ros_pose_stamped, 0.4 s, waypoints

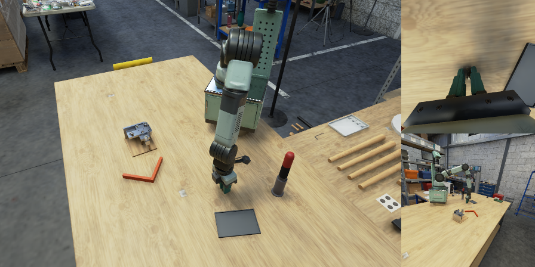R 414 67 16, -9 7 -99, 66 75 0, 17. Camera 1030 166 841, -71 -24 -66, -32 95 1
pose: {position: {x: 0.4135, y: 0.0665, z: 0.0161}, orientation: {x: -0.350, y: -0.935, z: -0.019, w: 0.057}}
gripper: {position: 0.0167}

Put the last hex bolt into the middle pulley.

pose: {position: {x: 0.4172, y: 0.0638, z: 0.0214}, orientation: {x: -0.342, y: -0.914, z: -0.076, w: 0.203}}
